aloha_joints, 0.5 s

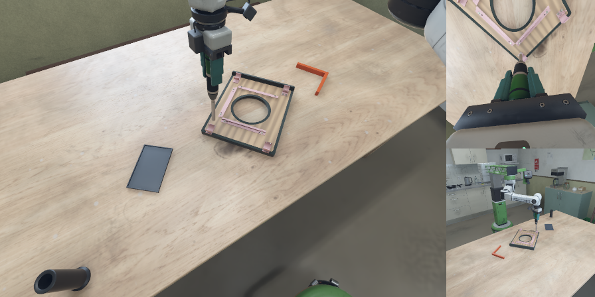R joints 45 91 -94 77 -85 88 120, 871 -34 216, -5 3 -100, -100 -3 5, 31. Torso joints 409. Base. Head -31 59. Camera 500 160 554, 44 -27 -86, -52 -85 0
[0.791, 1.591, -1.636, 1.350, -1.488, 1.530, 2.097, 0.33, 0.409, 0.000, 0.000, 0.000, -0.546, 1.033]

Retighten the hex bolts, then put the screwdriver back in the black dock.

[0.792, 1.577, -1.647, 1.352, -1.499, 1.516, 2.097, 0.00, 0.409, 0.000, 0.000, -0.001, -0.546, 1.033]
